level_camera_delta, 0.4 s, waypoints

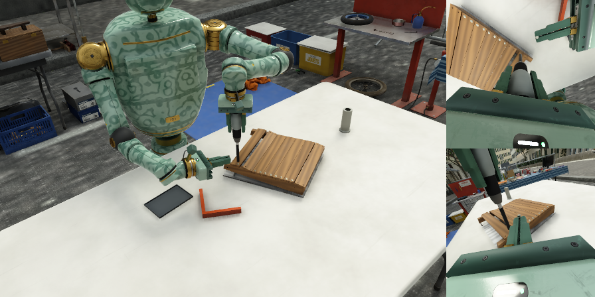R -34 752 1018, 91 12 40, 40 0 -91, 2. L 7 670 1087, 0 100 0, -99 0 11, 36. Base. Camera 893, -3 57 82, 100 6 0

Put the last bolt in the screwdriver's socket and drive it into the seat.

R500500500500500500498 L489441474500500499490
